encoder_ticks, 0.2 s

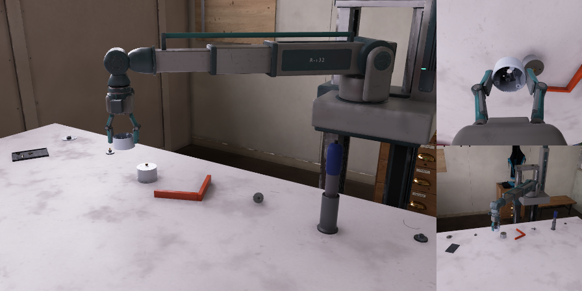R joints 46 91 157 137 0 -91 104, 576 -542 117, 0 0 -100, -51 86 0, 62. Torso joints 605. Base. Camera 1396 339 515, -78 -52 -34, -55 83 0
2569,3081,157,137,2045,1017,3229,62,605,0,0,2048

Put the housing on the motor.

2557,3082,149,129,2045,1015,3377,52,605,0,0,2048
